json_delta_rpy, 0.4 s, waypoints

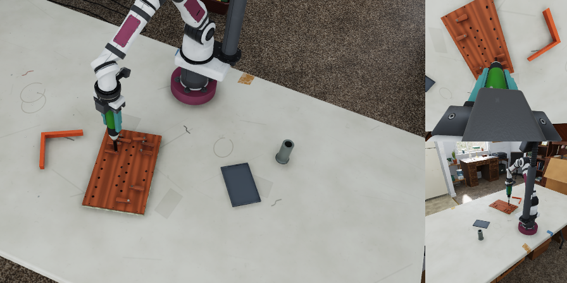R 391 -108 175, 0 0 -100, -19 -98 0, 34. Camera 1062 356 1255, -56 -13 -82, -37 92 11

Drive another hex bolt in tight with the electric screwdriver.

{"arm": {"position": {"x": -0.1, "y": -0.7, "z": -2.3}, "grip": 0.01}}
